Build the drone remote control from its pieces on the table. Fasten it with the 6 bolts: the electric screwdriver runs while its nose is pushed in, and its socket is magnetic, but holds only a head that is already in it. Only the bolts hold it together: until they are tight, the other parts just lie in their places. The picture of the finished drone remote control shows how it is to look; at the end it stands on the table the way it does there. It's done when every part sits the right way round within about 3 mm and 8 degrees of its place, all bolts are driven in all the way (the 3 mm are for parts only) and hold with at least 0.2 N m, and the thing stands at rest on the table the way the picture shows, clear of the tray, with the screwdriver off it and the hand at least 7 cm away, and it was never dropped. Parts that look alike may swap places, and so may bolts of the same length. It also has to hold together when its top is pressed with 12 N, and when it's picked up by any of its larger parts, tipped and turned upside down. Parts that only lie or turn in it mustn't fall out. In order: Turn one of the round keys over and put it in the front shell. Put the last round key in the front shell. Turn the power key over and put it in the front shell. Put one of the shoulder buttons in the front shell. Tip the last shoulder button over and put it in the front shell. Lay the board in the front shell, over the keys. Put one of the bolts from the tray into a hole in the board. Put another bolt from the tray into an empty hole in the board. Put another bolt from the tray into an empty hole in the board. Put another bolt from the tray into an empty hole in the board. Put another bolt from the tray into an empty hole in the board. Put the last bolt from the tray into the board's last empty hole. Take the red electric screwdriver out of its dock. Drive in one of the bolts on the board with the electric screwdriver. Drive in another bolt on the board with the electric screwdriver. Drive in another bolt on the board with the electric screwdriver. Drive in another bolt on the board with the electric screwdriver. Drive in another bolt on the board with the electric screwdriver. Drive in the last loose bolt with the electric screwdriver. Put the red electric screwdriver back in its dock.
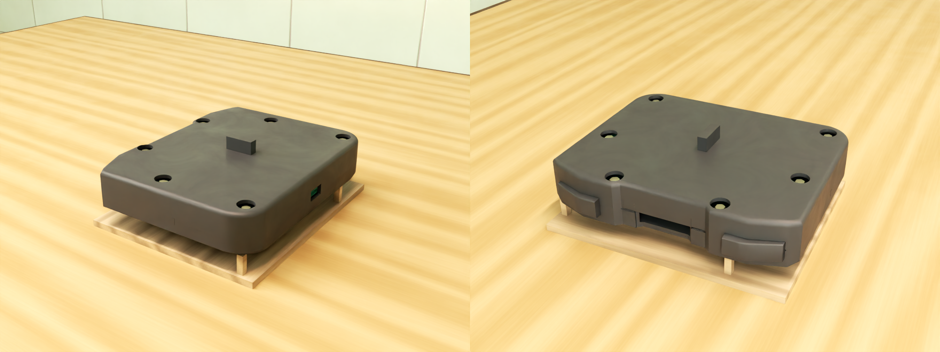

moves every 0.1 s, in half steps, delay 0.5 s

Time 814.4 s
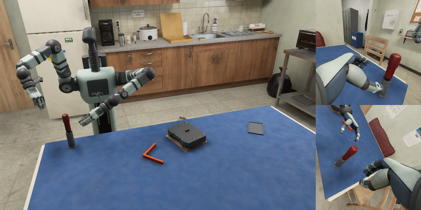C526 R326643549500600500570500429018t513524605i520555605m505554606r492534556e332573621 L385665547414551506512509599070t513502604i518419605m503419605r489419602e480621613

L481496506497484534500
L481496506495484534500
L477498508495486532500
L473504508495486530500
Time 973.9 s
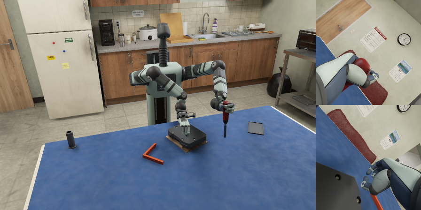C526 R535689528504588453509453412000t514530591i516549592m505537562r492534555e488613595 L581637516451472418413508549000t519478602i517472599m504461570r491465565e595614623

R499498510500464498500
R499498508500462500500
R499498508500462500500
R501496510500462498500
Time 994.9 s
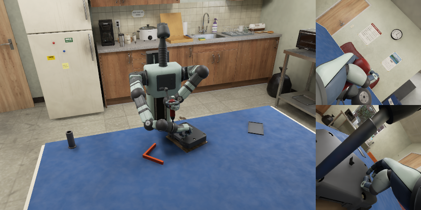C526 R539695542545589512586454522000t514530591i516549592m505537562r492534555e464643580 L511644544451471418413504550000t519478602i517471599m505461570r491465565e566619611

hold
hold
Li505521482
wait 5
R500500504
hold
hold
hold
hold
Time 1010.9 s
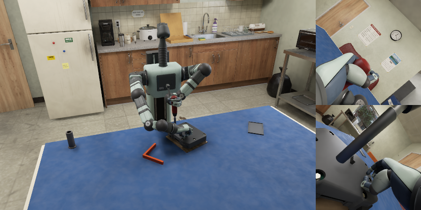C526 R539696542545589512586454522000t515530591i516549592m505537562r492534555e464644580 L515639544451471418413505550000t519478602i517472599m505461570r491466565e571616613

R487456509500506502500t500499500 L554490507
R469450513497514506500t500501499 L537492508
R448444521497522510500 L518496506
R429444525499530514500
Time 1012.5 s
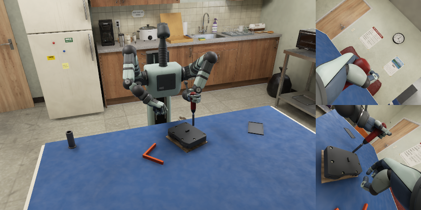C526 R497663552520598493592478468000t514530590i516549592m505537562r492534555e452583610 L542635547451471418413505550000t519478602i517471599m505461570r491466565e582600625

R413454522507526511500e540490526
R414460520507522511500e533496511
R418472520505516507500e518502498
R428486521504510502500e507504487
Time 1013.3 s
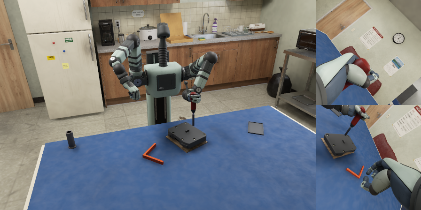C526 R458642561501600498573498431000t514530590i516549592m505537562r492534555e456571636 L542635547451471418413505550000t519478602i517472599m505461570r491466565e582600625

hold
hold
hold
hold
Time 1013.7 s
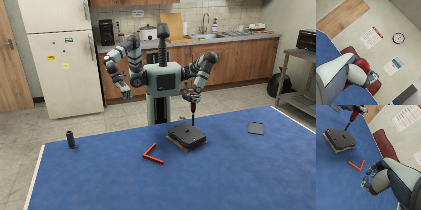C526 R449643564500600500570500429000t514530590i516549592m505537562r492534555e457572633 L542635547451471418413505550000t519478602i517471599m505461570r491466565e582600625

hold
hold
hold
hold
hold
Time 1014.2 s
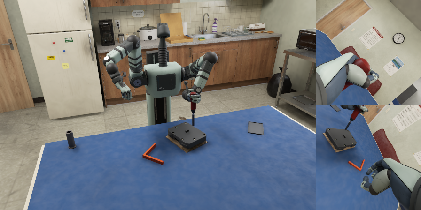C526 R449644563500600500570500429000t514530590i516549592m505537562r492534555e457572632 L542635547451471418413505550000t519478602i517472599m505461570r491466565e582600625

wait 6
B500498500
B499493500
B498486500
B497479500
B496472500
B496466500
B495461500
B494455500
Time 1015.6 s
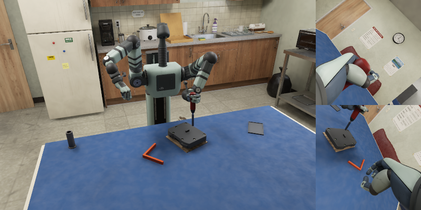C526 R447643563500600500570501429000t514530590i516549592m505537562r492534555e456572632 L541635547451471418413504550000t519478602i517472599m505461570r491466565e581600625

B493450500
Li505521483 B493446499
B492442499
Lt498479494i505521482 B492439500
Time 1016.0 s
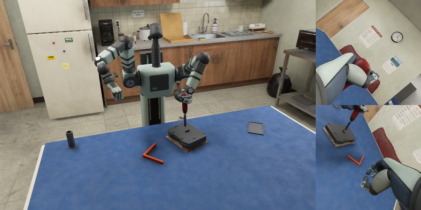C526 R434643562500600500570500429000t514530590i516549592m505537562r492534555e444572630 L527635545451471418413505550000t519478602i517472598m505461570r491466565e569600623

Li506523480 B492436500
B491434500
Li505522481 B491433500
B491434500
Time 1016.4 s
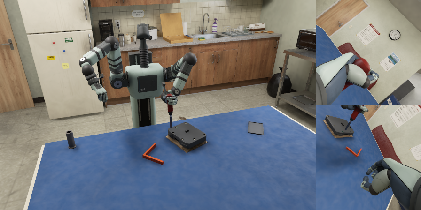C526 R411643559500600500570500429000t514530590i516549592m505537562r492534555e422572628 L504635542451471418413505550000t519478602i517471599m505461570r491466565e547600620

B491434499
B491435499
B492437500
B492440500
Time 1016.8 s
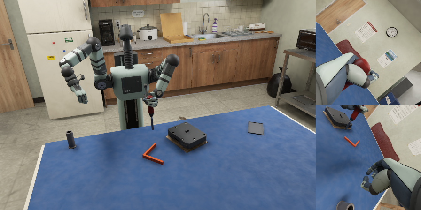C526 R382644555500600500570500429000t514530590i516549592m505537562r492534555e394572624 L475635539451471418413505550000t519478602i517471599m505461570r491466565e519600617

B493443500
B493446500
B493452500
Li505521482 B494456500
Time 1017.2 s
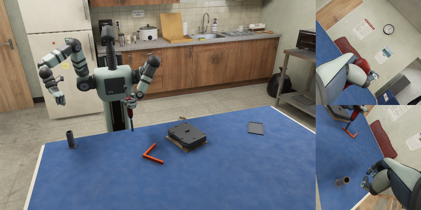C526 R352644552500600500570500428000t514530590i516549592m505537562r492534555e365572621 L445635535451471418414505550000t519478602i517471599m505461570r491466565e489600613

B495462500
B496467500
B497474500
B497481500
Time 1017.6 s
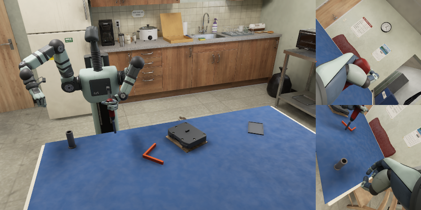C526 R327644549500600500570500428000t514530590i516549592m505537562r492534555e339572618 L420635532451471418414505550000t519478602i517472599m505461570r491466565e464600610

B498487500
hold
hold
hold
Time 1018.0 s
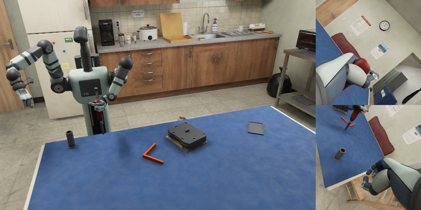C526 R311644547500600500570500428000t514530590i516549592m505537562r492534555e322572616 L404635530451471418414505550000t519478602i517472599m505461570r491466565e447600608

hold
hold
hold
Li505521482
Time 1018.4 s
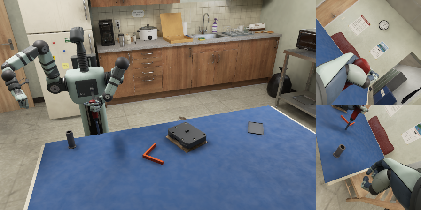C526 R307644546500600500570500428000t514530590i516549592m505537562r492534555e316572615 L400635530451471418413505550000t519478602i517472599m505461570r491466565e440600607

hold
hold
hold
hold
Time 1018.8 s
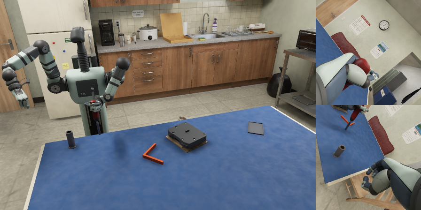C526 R307644546500600500570500429000t514530590i516549592m505537562r492534555e316572615 L400635530451471418414505550000t519478602i517472599m505461570r491466565e441600607

hold
hold
hold
hold
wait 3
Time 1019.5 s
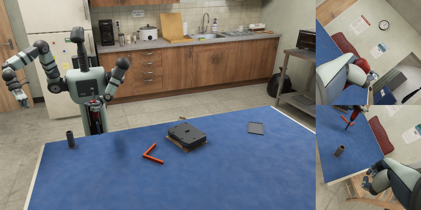C526 R307644546500600500570500428000t514530590i516549592m505537562r492534555e316572615 L400635530451471418414505550000t519478602i517472599m505461570r491466565e441600607

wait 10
Le491504493
hold
Le485508491
hold
L498496504500502500500e487506493
L489490507500512500500i505521483
L477486512500524500500
L468484517500532500500i505521482
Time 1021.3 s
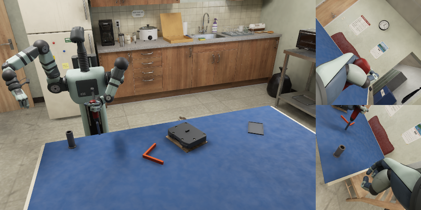C526 R307644546500600500570500428000t514530590i516549592m505537562r492534555e316572615 L400635530451471418414505550000t519478602i517472598m505461570r491466565e439600606

L462484518500536500500i506523480
L460482516502536500500
L460482514502538498500
L464482515500538500500i505521482e514504501
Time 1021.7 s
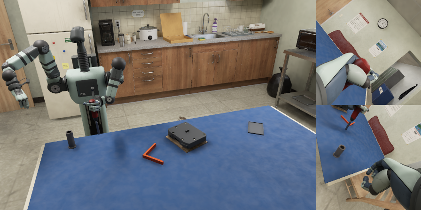C526 R307644546500600500570500428000t514530590i516549592m505537562r492534555e316572615 L398634530446471421417505555000t519478602i517471599m505461570r491466565e435600605

L464482517500538500500e540510502
L462482516500538500500e552512505
L458482516500536498500e544512504
L456482516500536498500
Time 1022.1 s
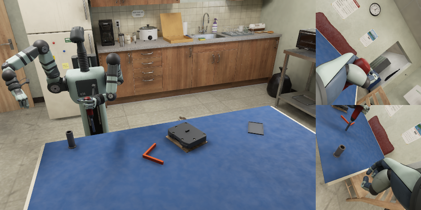C526 R307644546500600500570500428000t514530590i516549592m505537562r492534555e316572615 L388630534427471439435504576000t519478602i517471599m505461570r491466565e427594608

L454482518500538498500
L452484520500538498500e511512495
L452484518500538500500
L452484516500538500500i505521482
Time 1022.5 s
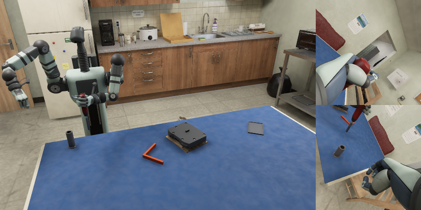C526 R307644546500600500570500429000t514530590i516549592m505537562r492534555e316572615 L379627537412470462459504591000t519478602i517471599m505461570r491466565e433595609

L448488517500536498500
L442492521500536498500e486522481
L440496520500534500500e494532477
L442508523500526500500
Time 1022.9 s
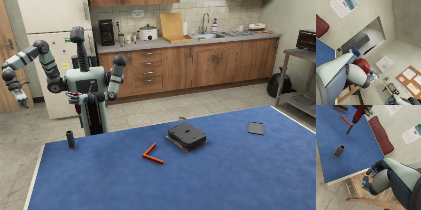C526 R307644546500600500570500428000t514530590i516549592m505537562r492534555e316572615 L368624541405471488487505599000t519478602i517471599m505461570r491466565e436597608

L450520523500518498500
L470524517
L487522511
L497512506
